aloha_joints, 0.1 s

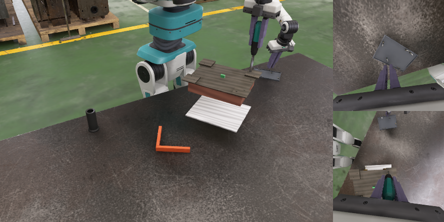R joints 101 16 -87 69 -81 98 -38, 537 -71 322, 0 3 -100, 100 5 0, 27. L joints 67 42 -87 74 -103 91 3, 457 329 42, -26 16 -95, -52 -85 0, 8. Torso joints 407. Base. Camera 1045 -1125 802, -56 58 -59, 72 69 0
[1.166, 0.728, -1.511, 1.299, -1.797, 1.596, 0.048, 0.06, 1.765, 0.276, -1.526, 1.208, -1.416, 1.705, -0.667, 0.21, 0.407, 0.000, 0.000, 0.000]

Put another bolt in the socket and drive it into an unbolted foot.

[1.164, 0.727, -1.512, 1.298, -1.798, 1.594, 0.048, 0.07, 1.791, 0.276, -1.567, 1.216, -1.391, 1.679, -0.211, 0.00, 0.409, 0.000, 0.000, 0.000]
